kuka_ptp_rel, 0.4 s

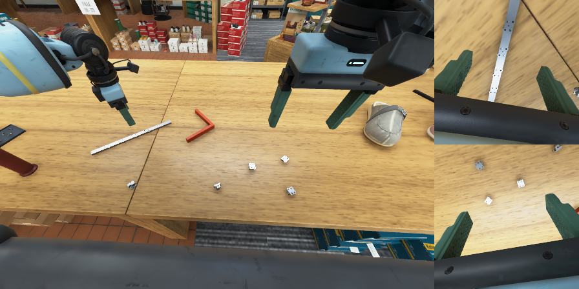R joints 133 35 -68 114 -69 112 -95, 412 -139 1040, 0 0 -100, -1 100 0, 94. L joints 132 47 -102 81 -83 86 -22, 595 336 872, 0 0 -100, -81 -58 0, 83. Torso joints 329. Base. Camera 213 4 1221, 60 3 -80, 5 -100 0

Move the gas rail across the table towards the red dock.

R: PTP_REL {A1 -2.05, A2 0.82, A3 -11.61, A4 1.51, A5 -7.60, A6 -10.86, A7 -5.62}
R: GRIP(70.1)
L: PTP_REL {A1 -4.52, A2 -1.02, A3 -3.07, A4 -1.04, A5 -1.55, A6 -6.28, A7 -0.48}
L: GRIP(36.4)
